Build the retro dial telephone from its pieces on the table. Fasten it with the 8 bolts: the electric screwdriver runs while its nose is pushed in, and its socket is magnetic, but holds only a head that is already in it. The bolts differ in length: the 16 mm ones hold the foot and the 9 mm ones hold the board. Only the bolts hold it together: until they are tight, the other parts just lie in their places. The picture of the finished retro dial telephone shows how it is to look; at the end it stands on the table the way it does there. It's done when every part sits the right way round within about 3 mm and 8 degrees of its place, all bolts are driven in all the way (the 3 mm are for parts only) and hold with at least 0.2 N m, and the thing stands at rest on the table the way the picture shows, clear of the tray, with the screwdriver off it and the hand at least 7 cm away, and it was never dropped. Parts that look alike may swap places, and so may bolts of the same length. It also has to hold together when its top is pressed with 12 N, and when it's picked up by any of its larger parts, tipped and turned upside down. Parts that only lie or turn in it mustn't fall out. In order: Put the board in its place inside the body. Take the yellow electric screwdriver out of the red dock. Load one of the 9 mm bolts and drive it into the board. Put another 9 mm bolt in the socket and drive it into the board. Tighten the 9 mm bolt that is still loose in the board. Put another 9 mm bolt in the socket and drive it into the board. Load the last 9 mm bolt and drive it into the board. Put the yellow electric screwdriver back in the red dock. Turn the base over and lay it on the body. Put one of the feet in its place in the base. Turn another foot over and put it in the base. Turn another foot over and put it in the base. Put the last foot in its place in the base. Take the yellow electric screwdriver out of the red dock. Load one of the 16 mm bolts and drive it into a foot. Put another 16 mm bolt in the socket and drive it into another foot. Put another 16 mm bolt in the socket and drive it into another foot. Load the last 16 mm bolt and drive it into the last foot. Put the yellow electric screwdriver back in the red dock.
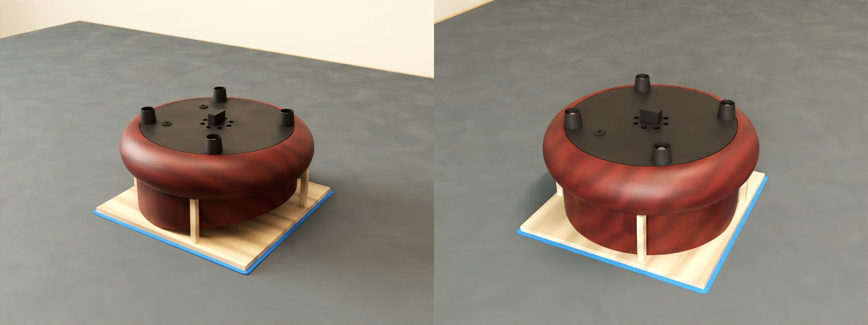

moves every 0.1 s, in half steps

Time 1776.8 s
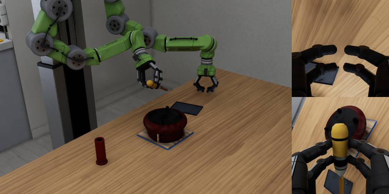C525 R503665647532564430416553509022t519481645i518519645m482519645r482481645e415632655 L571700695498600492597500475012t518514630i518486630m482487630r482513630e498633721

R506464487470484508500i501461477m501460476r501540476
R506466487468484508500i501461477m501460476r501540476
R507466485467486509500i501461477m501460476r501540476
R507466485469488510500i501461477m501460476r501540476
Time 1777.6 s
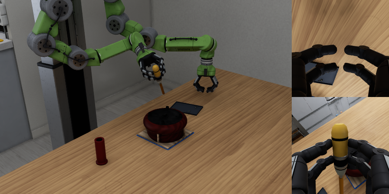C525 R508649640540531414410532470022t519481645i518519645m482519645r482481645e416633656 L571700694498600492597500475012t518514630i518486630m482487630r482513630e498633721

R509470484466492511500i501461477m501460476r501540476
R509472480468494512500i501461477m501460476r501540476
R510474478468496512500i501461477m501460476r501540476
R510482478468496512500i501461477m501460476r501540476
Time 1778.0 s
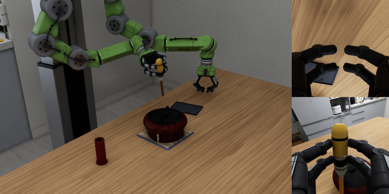C525 R511643636541513410409514460022t519481645i518519645m482519645r482481645e417633656 L571700694498600492597500475012t518514630i518486630m482487630r482513630e498633721

R509492480471496511500i501461477m501460476r501540476
R506506483477498507500i501461477m501460476r501540476
R503514488485498504500i501461477m501460476r501540476
R501514494492498503500i501461477m501460476r501540476
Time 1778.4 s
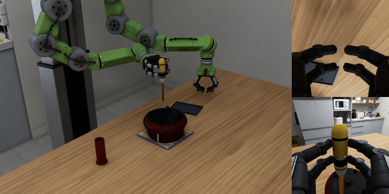C525 R513643633542500409409500458022t519481645i518519645m482519645r482481645e418634656 L571700694498600492597500475012t518514630i518486630m482487630r482513630e498633721

R497512497i501461477m501460476r501540476
Ri501461477m501460476r501540476
R497500501i501461477m501460476r501540476
Ri501461477m501460476r501540476
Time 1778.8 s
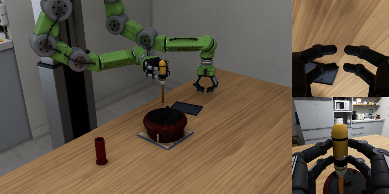C525 R513645632543499410410499457022t519481645i518519645m482519645r482481645e418635655 L571700694498600492597500475012t518514630i518486630m482487630r482513630e498633721

Ri501461477m501460476r501540476
Ri501461477m501460476r501540476
Ri501461477m501460476r501540476
Ri501461477m501460476r501540476
Ri501461477m501460476r501540476
Ri501461477m501460476r501540476
Ri501461477m501460476r501540476
Ri501461477m501460476r501540476
Ri501461477m501460476r501540476
Ri501461477m501460476r501540476
Ri501461477m501460476r501540476
Ri501461477m501460476r501540476
Ri501461477m501460476r501540476
Ri501461477m501460476r501540476
Ri501461477m501460476r501540476
Ri501461477m501460476r501540476
Ri501461477m501460476r501540476
Ri501461477m501460476r501540476
Ri501461477m501460476r501540476
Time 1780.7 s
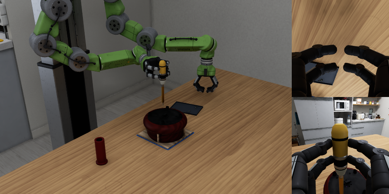C525 R513645632543500410410499457022t519481645i518519645m482519645r482481645e418635655 L571700694498600492597500475012t518514630i518486630m482487630r482513630e498633721

Ri501461477m501460476r501540476
Ri501461477m501460476r501540476
Ri501461477m501460476r501540476
Ri501461477m501460476r501540476
Ri501461477m501460476r501540476
Ri501461477m501460476r501540476
Ri501461477m501460476r501540476
Ri501461477m501460476r501540476
Ri501461477m501460476r501540476
Ri501461477m501460476r501540476
Ri501461477m501460476r501540476
Ri501461477m501460476r501540476
Ri501461477m501460476r501540476
Ri501461477m501460476r501540476
Ri501461477m501460476r501540476
Ri501461477m501460476r501540476
Ri501461477m501460476r501540476
Ri501461477m501460476r501540476
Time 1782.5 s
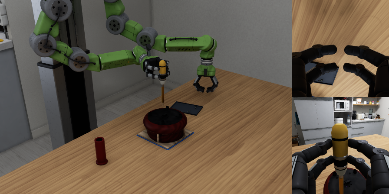C525 R513645632543500410410499457022t519481645i518519645m482519645r482481645e418635655 L571700694498600492597500475012t518514630i518486630m482487630r482513630e498633721

Ri501461477m501460476r501540476
Ri501461477m501460476r501540476
Ri501461477m501460476r501540476
Ri501461477m501460476r501540476
Ri501461477m501460476r501540476
Ri501461477m501460476r501540476
Ri501461477m501460476r501540476
Ri501461477m501460476r501540476
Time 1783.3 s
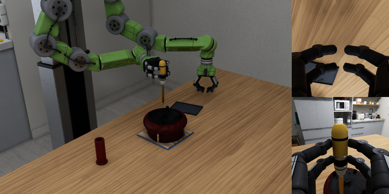C525 R513645632543500410410499457022t519481645i518519645m482519645r482481645e418635655 L571700694498600492597500475012t518514630i518486630m482487630r482513630e498633721

Ri501461477m501460476r501540476
Ri501461477m501460476r501540476
Ri501461477m501460476r501540476
Ri501461477m501460476r501540476
Ri501461477m501460476r501540476
Ri501461477m501460476r501540476
Ri501461477m501460476r501540476
Ri501461477m501460476r501540476
Ri501461477m501460476r501540476
Ri501461477m501460476r501540476
